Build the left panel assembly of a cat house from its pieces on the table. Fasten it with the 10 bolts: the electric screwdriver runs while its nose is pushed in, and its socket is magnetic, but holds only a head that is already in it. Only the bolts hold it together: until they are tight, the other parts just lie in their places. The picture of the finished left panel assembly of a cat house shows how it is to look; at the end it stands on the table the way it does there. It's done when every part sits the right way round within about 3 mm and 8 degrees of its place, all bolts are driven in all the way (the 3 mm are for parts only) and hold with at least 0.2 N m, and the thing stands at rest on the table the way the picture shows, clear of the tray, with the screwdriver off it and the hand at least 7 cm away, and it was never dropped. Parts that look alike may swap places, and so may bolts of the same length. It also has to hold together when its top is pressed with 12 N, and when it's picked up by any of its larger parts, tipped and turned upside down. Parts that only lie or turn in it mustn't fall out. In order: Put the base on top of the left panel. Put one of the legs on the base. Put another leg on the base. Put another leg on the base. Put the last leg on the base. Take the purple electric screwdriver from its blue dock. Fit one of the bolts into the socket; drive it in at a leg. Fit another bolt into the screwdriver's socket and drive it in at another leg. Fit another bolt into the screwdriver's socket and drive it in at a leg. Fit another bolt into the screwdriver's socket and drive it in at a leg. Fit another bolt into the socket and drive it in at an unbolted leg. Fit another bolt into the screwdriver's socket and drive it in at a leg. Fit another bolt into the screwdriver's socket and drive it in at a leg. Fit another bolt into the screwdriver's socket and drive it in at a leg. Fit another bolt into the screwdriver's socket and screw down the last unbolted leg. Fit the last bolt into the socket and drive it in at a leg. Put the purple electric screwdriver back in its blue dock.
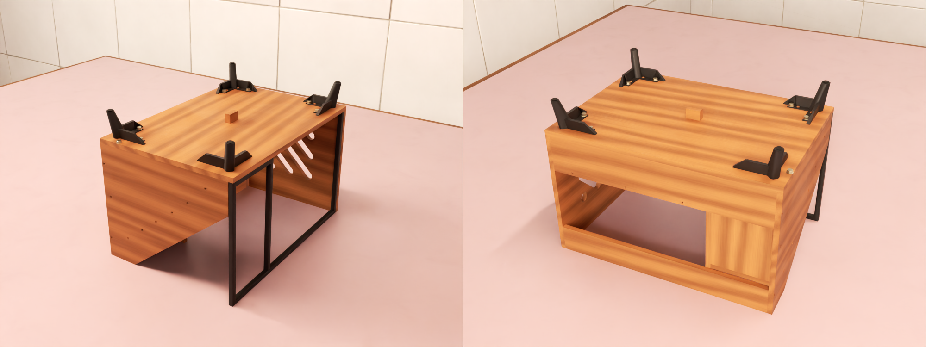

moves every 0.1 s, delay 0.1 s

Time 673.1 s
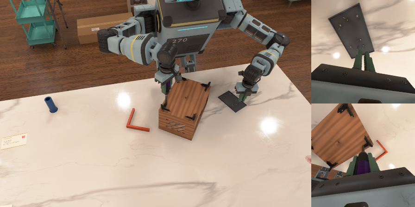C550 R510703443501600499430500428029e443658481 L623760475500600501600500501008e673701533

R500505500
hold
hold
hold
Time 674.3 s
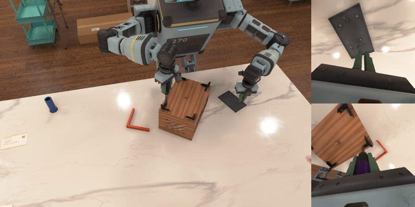C550 R510703443501600499430500428029e443658481 L623760475500600501600500501008e673701533

R500505500
hold
hold
hold
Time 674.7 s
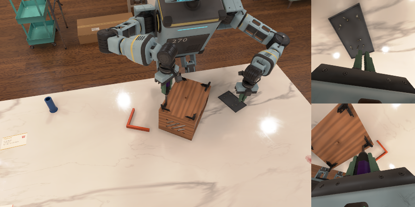C550 R510703443501600499430500428029e443658480 L623760475500600501600500501008e673701533

R500505500
hold
hold
hold
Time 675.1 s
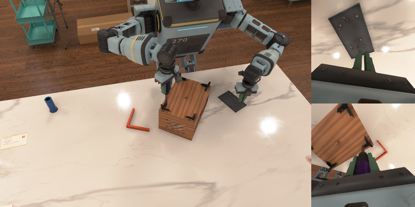C550 R510704443501600499430500428029e443659480 L623760475500600501600500501008e673701533

R500505500
hold
L500503499
L499506499
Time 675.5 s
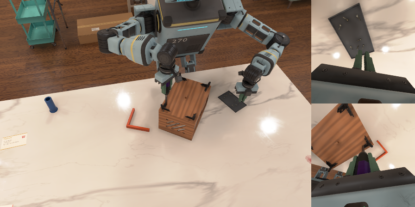C550 R510704443501600499430500428029e443659480 L623760475500600501600500501008e673701533

L498511500500499500500
L498515500
L499517499500499500500
L500517499500499500500
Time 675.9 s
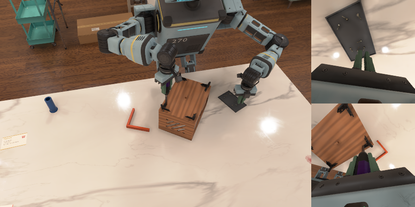C550 R510704443501600499430500428029e443659480 L622765475500600501600500502008e672703533

L501514499
L501509499e499500501
L500505499
L499503499
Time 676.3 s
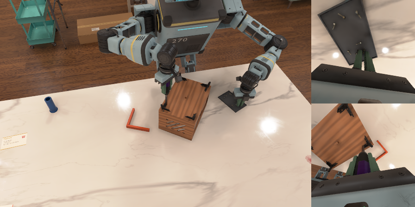C550 R510704443501600499430500428029e443658481 L623770475500600501600500503008e671704533

R500506500 L499502500500499500500
L500501500500499500497
L500501500500500500500
hold
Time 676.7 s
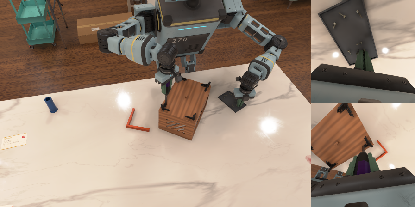C550 R510704443501600499430500428029e443658481 L622770475500600501600500503003e671705533

hold
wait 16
L500499500
L500496500
L500491500500499501500
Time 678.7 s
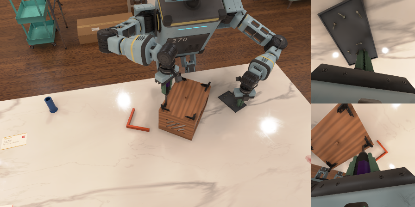C550 R510704443501600499430500428029e443658481 L622770475501600501600499503003e671705533

L498487500500498502500
L493483502501494506500
L486481504502489511500
L477480509505483518500
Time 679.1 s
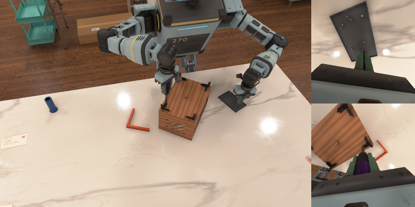C550 R510704443501600499430500428029e443658481 L620764476494600501599506510003e672703534

L469478512508477523500
L464476513511474527500
L463474512513473529500e508504516
L462473512517473530500
